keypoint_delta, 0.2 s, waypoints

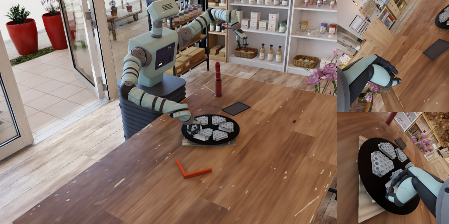R 68 968 1507, -2 100 -2, 78 3 62, 0, tips 15 31 90, 16 46 91, 6 37 55. L 408 712 2079, 0 100 0, -68 0 73, 10, tips 13 -27 105, 18 -51 105, 3 -50 105. Base. Camera 1007, -3 48 88, 100 7 0

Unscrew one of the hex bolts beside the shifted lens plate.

R500500500497500498504500503t500496500i499504500m500500500 L500500500503500496497500503t500500500i500500500m500500500 B500500500
